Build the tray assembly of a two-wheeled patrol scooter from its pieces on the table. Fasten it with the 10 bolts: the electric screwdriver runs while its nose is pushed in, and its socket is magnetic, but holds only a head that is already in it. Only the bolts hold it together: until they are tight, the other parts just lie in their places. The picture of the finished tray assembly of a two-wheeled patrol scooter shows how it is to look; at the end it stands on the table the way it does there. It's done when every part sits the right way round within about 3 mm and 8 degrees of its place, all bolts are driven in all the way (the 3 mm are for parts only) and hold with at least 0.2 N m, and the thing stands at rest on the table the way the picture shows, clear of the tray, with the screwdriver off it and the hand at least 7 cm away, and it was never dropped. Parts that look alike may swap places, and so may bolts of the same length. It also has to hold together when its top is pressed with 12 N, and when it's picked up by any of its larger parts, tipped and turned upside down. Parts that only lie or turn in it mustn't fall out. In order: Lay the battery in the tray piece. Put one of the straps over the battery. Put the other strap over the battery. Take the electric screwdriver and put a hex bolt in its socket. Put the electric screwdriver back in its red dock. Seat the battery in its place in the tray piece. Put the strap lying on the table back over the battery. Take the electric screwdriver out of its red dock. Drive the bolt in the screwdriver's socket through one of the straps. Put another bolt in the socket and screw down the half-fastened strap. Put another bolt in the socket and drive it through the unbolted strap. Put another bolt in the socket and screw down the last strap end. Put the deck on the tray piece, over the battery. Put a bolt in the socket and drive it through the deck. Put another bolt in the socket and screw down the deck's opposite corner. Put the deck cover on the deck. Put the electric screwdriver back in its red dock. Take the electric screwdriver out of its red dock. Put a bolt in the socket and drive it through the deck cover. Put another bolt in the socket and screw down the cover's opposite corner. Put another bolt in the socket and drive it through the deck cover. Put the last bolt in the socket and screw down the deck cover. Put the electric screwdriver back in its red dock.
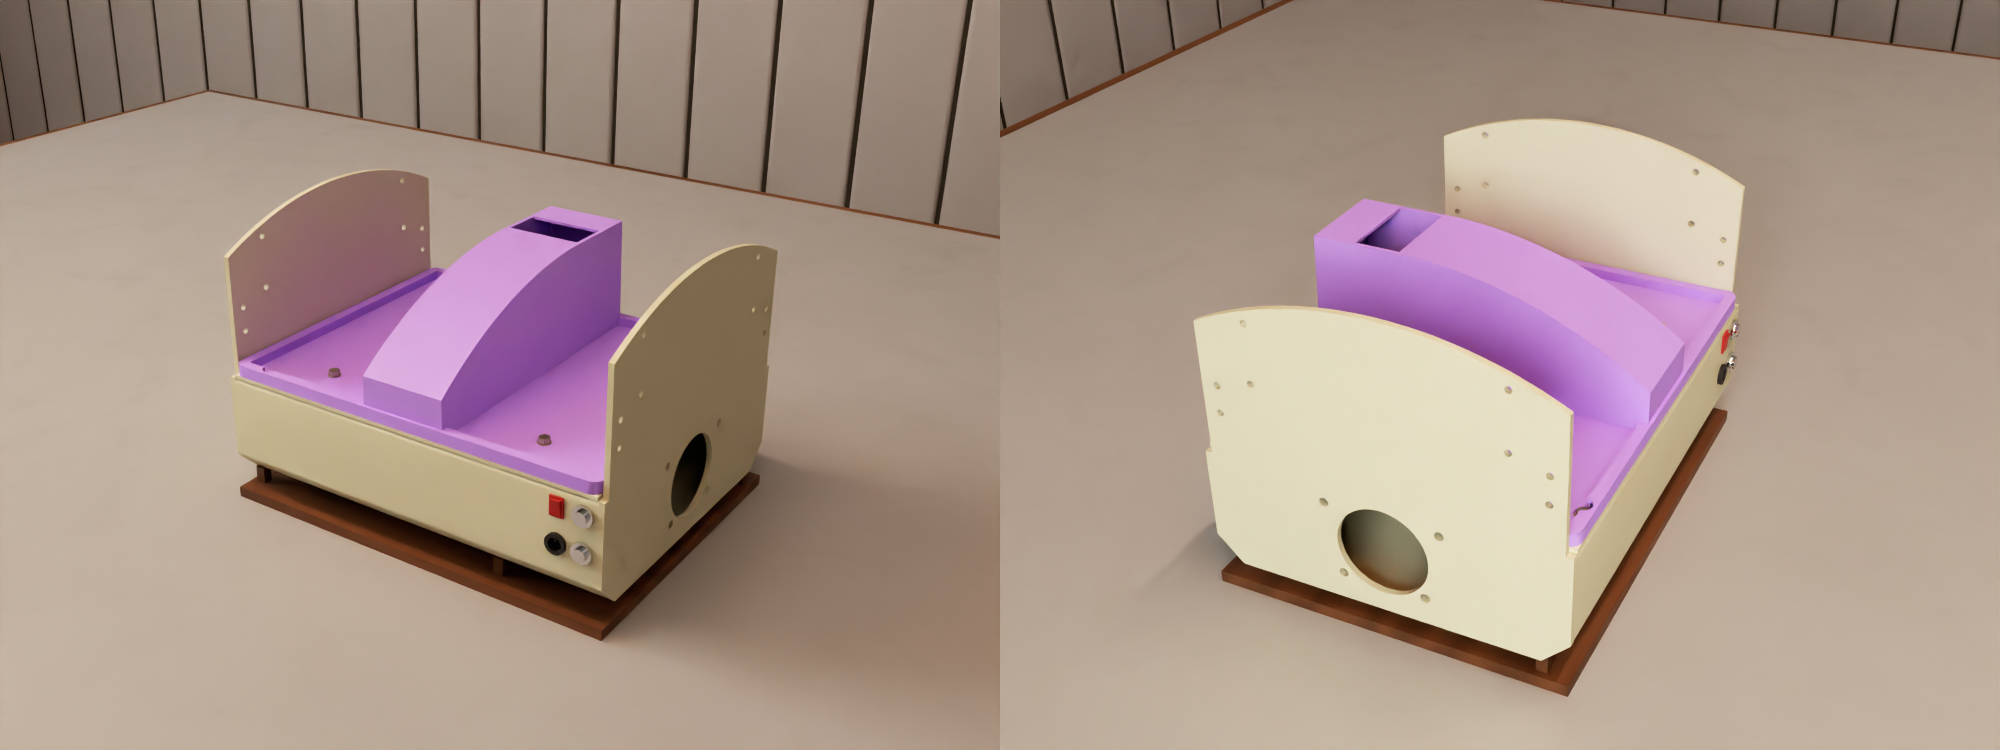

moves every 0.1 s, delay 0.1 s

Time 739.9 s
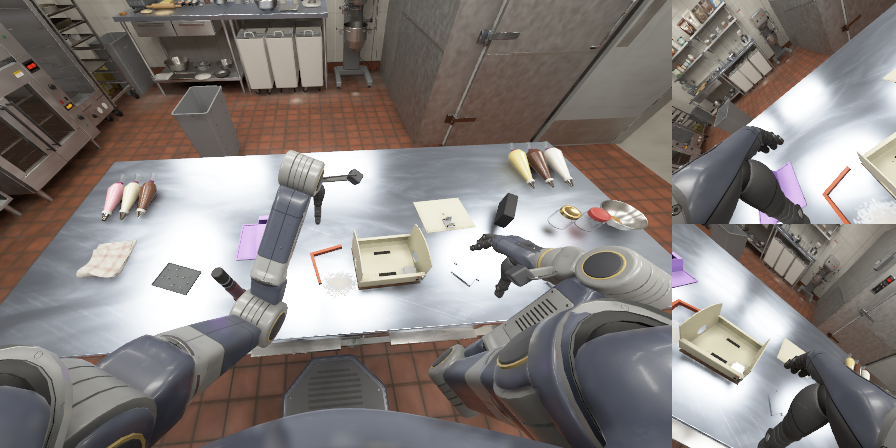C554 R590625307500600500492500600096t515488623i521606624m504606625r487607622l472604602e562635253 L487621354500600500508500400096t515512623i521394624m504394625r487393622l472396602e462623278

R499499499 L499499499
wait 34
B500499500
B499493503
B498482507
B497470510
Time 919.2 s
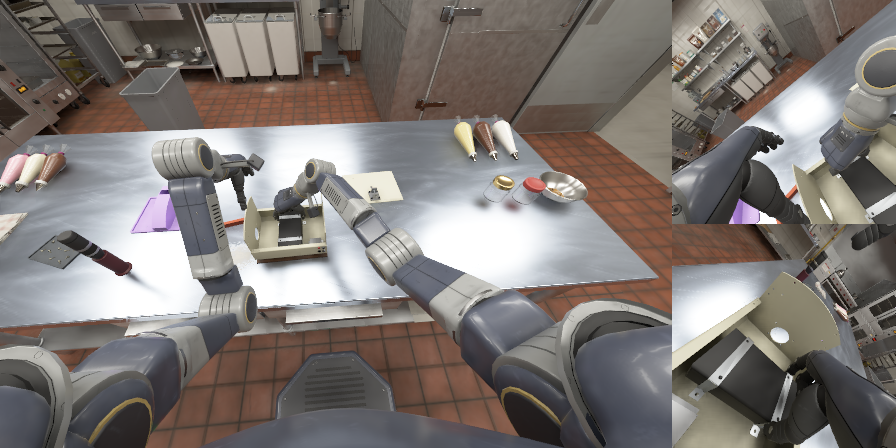C554 R461656368498599516401500488045t516507625i515588626m506545562r490543556l479542551e531605303 L440611357500600509508509401096t515512623i521394624m504394625r487393622l472396602e447623280

R501504499
hold
hold
hold
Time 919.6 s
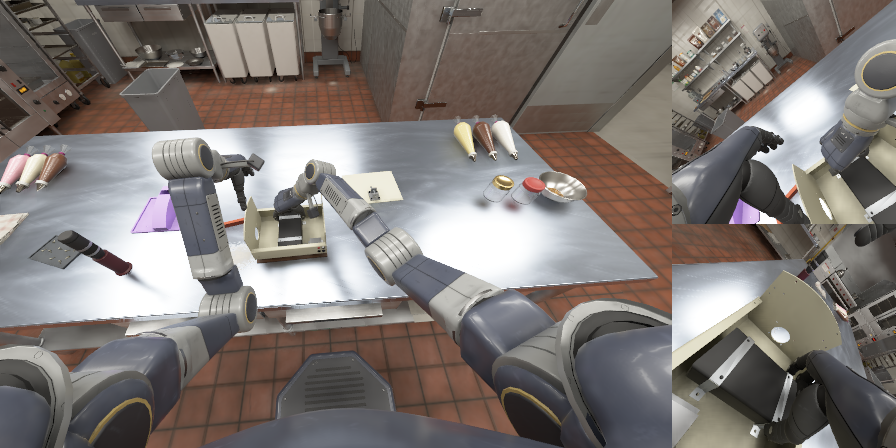C554 R461657368498599517401500488045t515506625i515588626m506545562r490543556l479542551e530605303 L440611358499600509508509401096t515512623i521394624m504394625r487393622l472396602e447623281

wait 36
R502501498
R501497498
R501496499498500500500
R501495499495500500500
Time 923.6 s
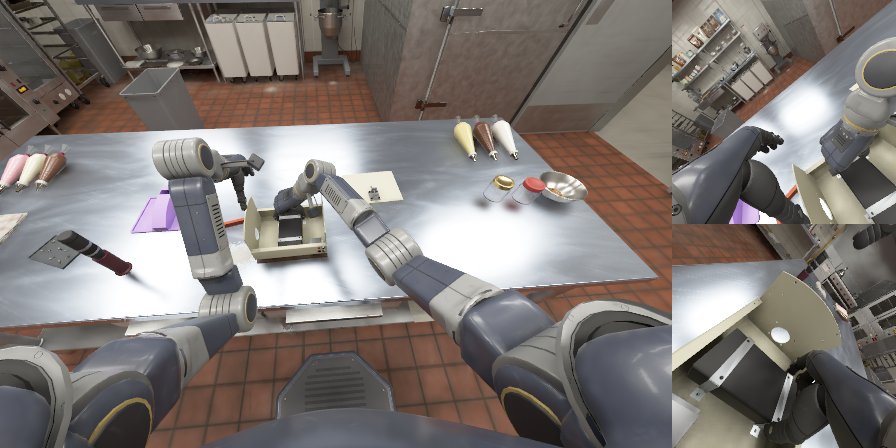C554 R461656368498599515401500488045t515507625i515588626m506545562r490543556l479542551e530604303 L440611357500600509508509401096t515512623i521394624m504394625r487393622l472396602e447623280

R500497498496500500500t501521498
R501501497
R501503498
R501504499
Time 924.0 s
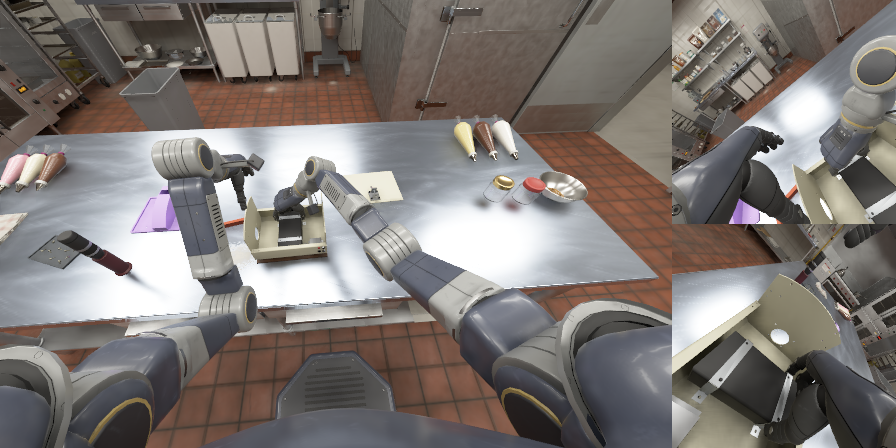C554 R461656368498599512401500488045t515507625i515588626m506545562r490543556l479542551e529602304 L440611357500600509508509401096t515512623i521394624m504394625r487393622l472396602e447623280

hold
R501503498
hold
Rt502521499
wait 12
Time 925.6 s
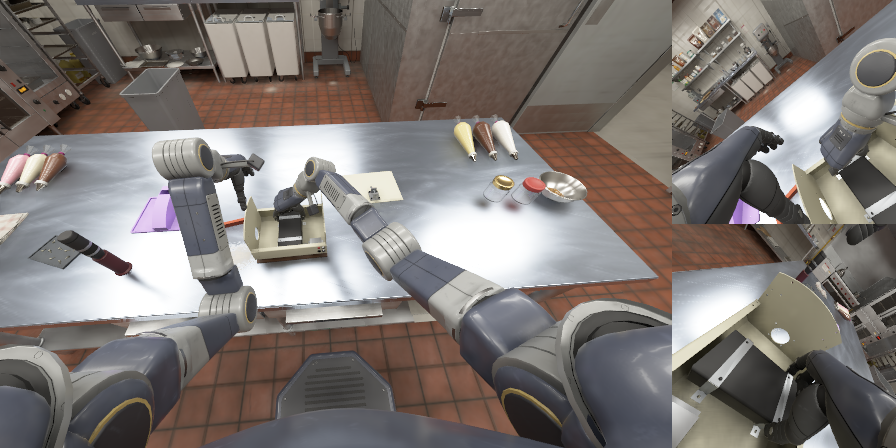C554 R461657368498599512401500488045t515506625i515588626m506545562r490543556l479542551e529602304 L440611358499600509508509401096t515512623i521394624m504394625r487393622l472396602e447623281

hold
hold
hold
hold
hold
hold
hold
Rt503521499
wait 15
Rt502517500i501484500
Rt501506500i501494500
Rt500499500i500501500
Rt500498500i500502500
Rt500497500i500503500
Rt500497500i500503500
Rt500489499i500511499m500499505r500498504l500499503
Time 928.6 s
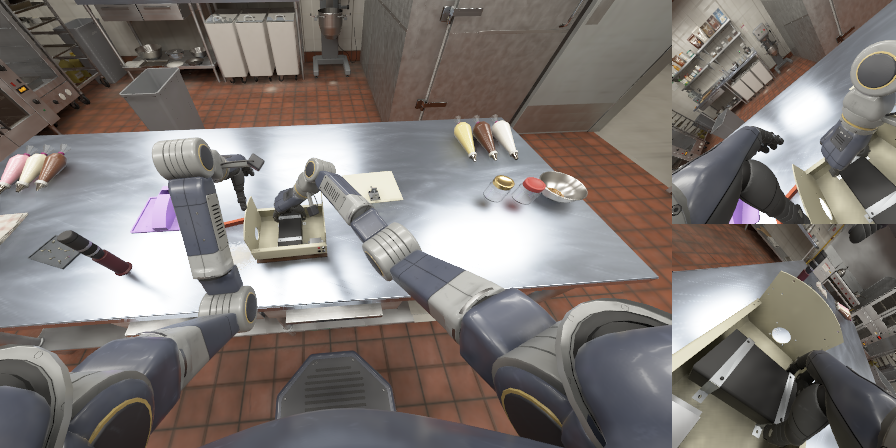C554 R461658368498599511401500488050t515503625i515591626m506545562r490543556l479542551e529602304 L440611357500600509508509401096t515512623i521394624m504394625r487393622l472396602e447623280

Rt500490500i500509500m500498507r500497506l500498504
Rm500499508r500497507l500499504
Rm500500506r500499506l500499505
Rm500500504l500499505
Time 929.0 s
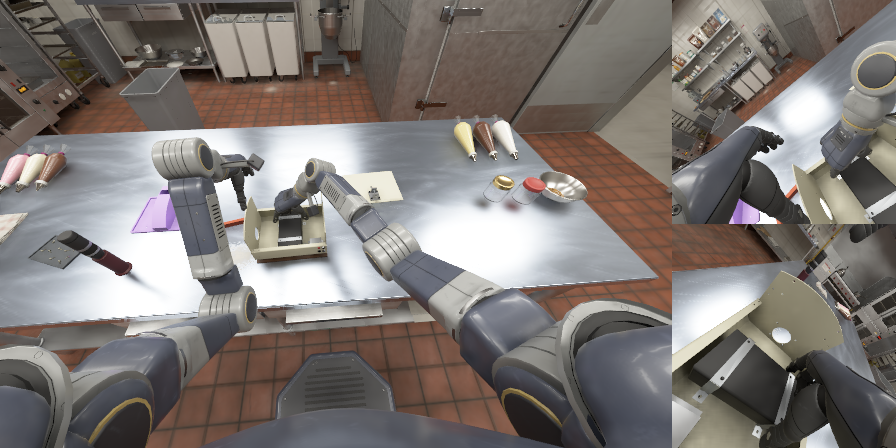C554 R461658368498599512401500488064t514492624i515600626m506543570r490540563l479540555e529602304 L440611357500600509508509401096t515512623i521394624m504394625r487393622l472396602e447623280

Rm500500503
hold
Rr500500501
hold
Ri500502499
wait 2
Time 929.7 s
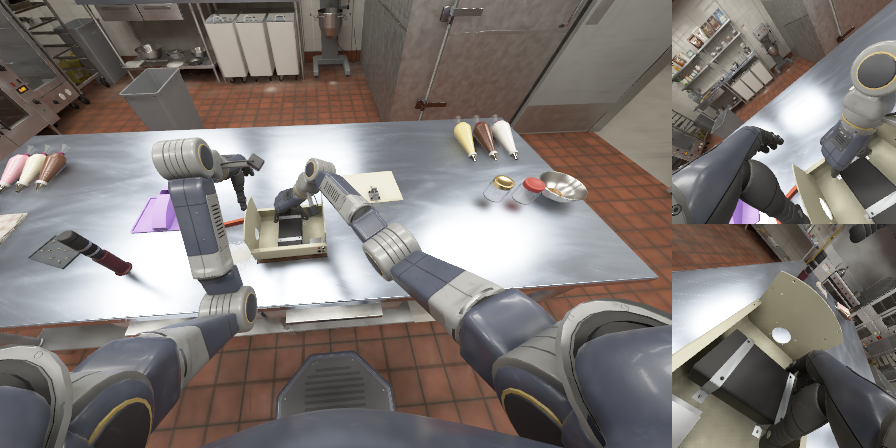C554 R461657368498599512401500488063t514492624i515599626m506543574r490540566l479539559e529602304 L440611357500600509508509401096t515512623i521394624m504394625r487393622l472396602e447623280

Ri500504499
hold
hold
Ri500501500
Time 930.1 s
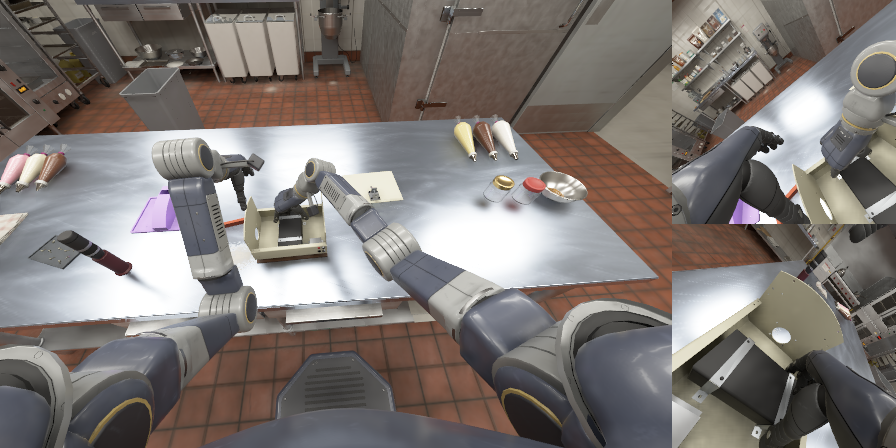C554 R461657368498599512401500488065t514493624i515601625m506543574r490540566l479539559e529602304 L440611357500600509508509401096t515512623i521394624m504394625r487393622l472396602e447623280

hold
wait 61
R501494498
R502488498
R501480499
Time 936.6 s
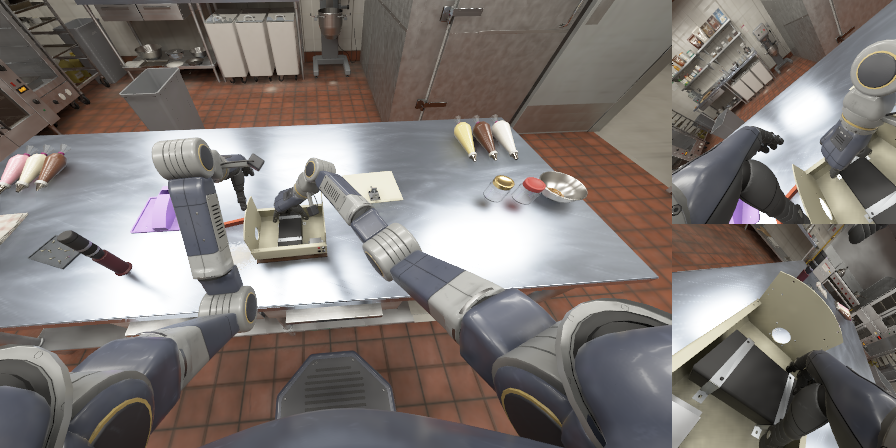C554 R461656367498599512401500488065t514493624i515601625m506543574r490540566l479539559e530603304 L440611357500600509508509401096t515512623i521394624m504394625r487393622l472396602e447623280

R500471499
R503462498500502500500
R507457498499504500500
R513456498499507500500
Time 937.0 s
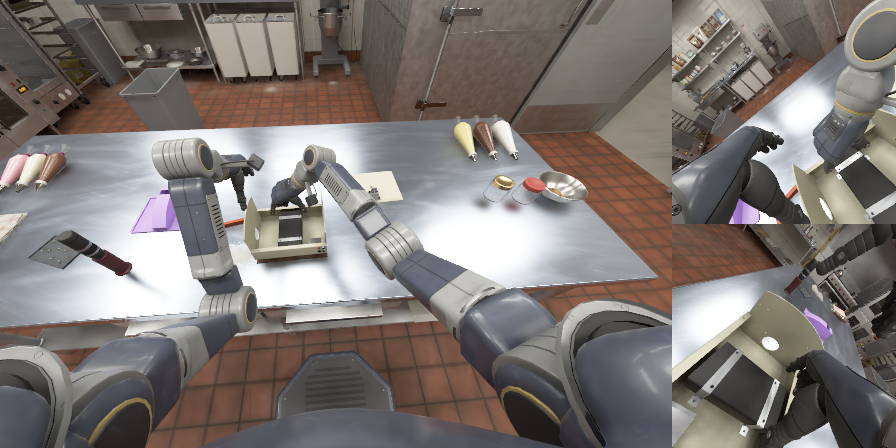C554 R462642367498599512400500490065t514493624i515601625m506543574r490540566l479539559e532602305 L440611357500600509508509401096t515512623i521394624m504394625r487393622l472396602e447623280

R520457499499511501500
R524460499499514501500
R527460499498515501500
R532466499498518501500e517503502
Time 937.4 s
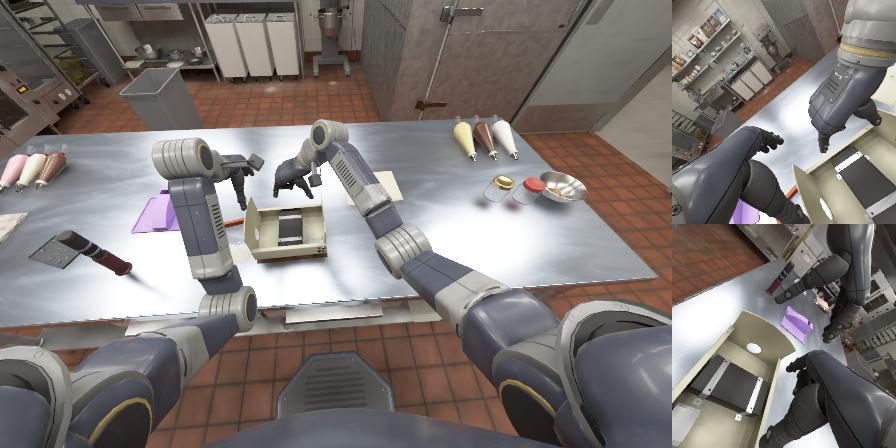C554 R470623367499599511400498508065t514493624i515601625m506543574r490540566l479539559e537604305 L440611357500600509508509401096t515512623i521394624m504394625r487393622l472396602e447623280

R536473498498521501500
R541481497498524501500
R545488497499526502500
R546494498499526502500
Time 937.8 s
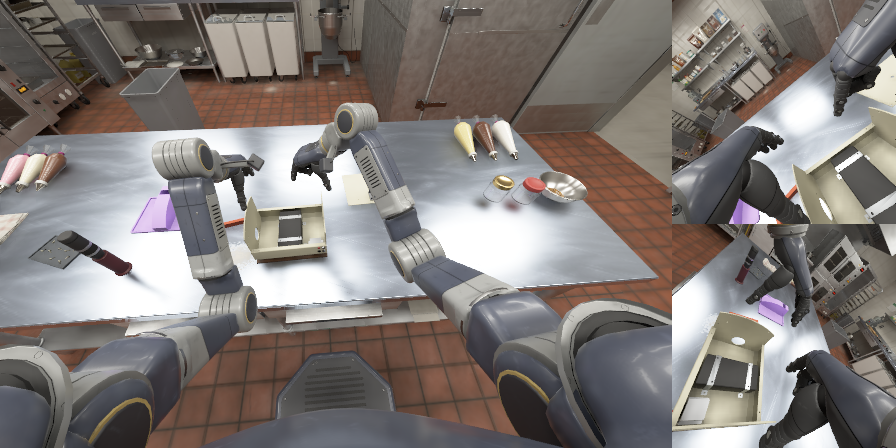C554 R487612367500600508409496542065t514493624i515601625m506543574r490540566l479539559e546610302 L440611357500600509508509401096t515512623i521394624m504394625r487393622l472396602e447623280

R546499498499526502500
R546500497499527502500
R546498497499527502500
R545496498499526502500
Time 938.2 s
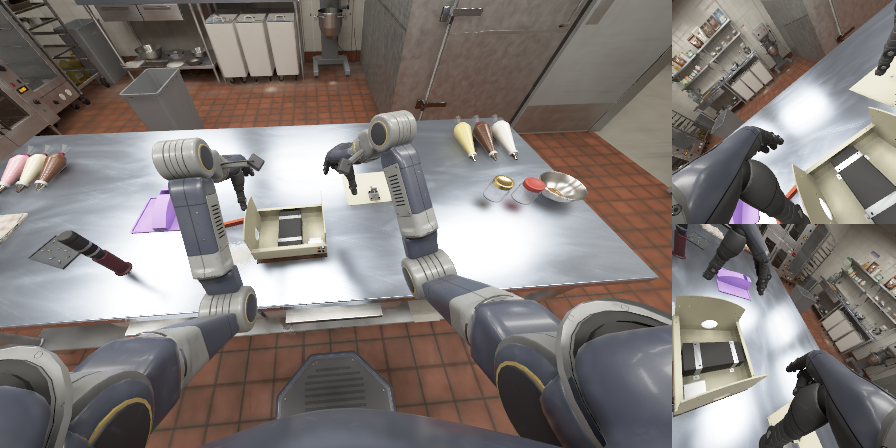C554 R508611366499600508434493575065t514493624i515601625m506543574r490540566l479539559e552617296 L440611357500600509508509401096t515512623i521394624m504394625r487393622l472396602e446623280

R545496499500526502500
R546498500500527501500
R546499500500527501500
R540498498501522501500
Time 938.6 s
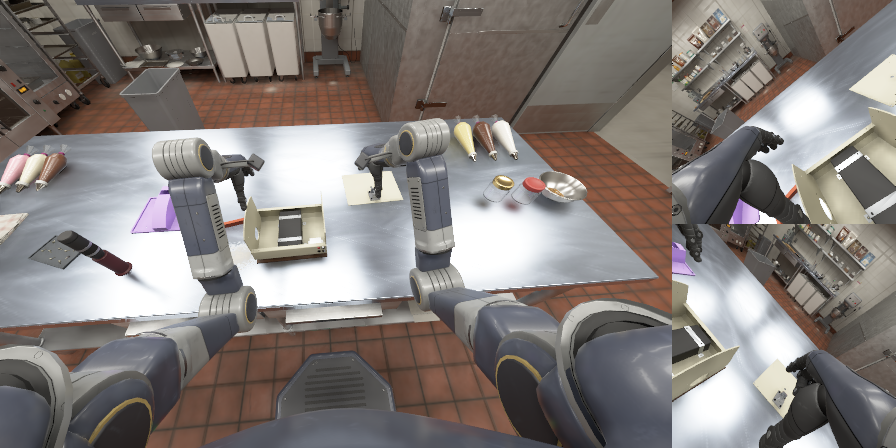C554 R528610366498600508470492595065t514493624i515601625m506543574r490540566l479539559e555621292 L440611358499600509508509401096t515512623i521394624m504394625r487393622l472396602e446623281

R531499497501517501500
R517499498500510500500
hold
R500500499
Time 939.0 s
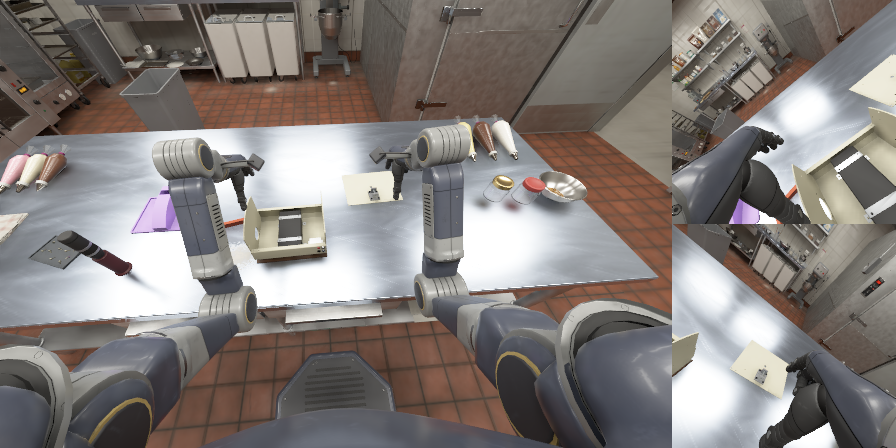C554 R540610366499600509492491599065t514493624i515601625m506543574r490540566l479539559e556622290 L440611358499600509508509401096t515512623i521394624m504394625r487393622l472396602e446623281

hold
hold
R500499499
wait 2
B499504500
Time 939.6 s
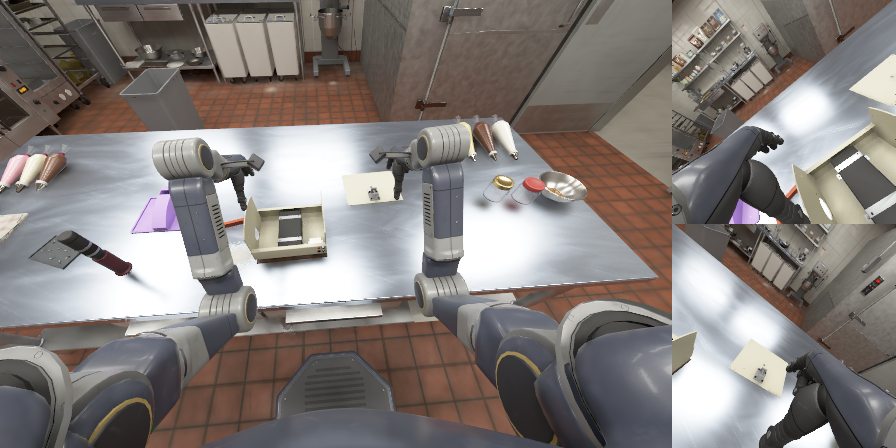C554 R540610366499600509492491599065t514493624i515601625m506543574r490540566l479539559e557622290 L440611358499600509508509401096t515512623i521394624m504394625r487393622l472396602e446623281

B498511500
B498519500
B497525500
B496531501
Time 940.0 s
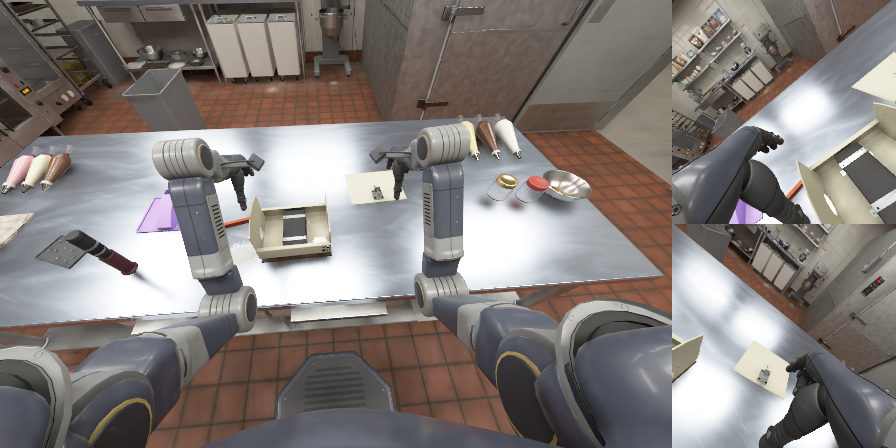C554 R539610366499600509492491599065t514493624i515601625m506543574r490540566l479539559e556622290 L439611357499600509508509401096t515512623i521394624m504394625r487393622l472396602e446623280

B495538501
B494543500
B494548500
B493553501
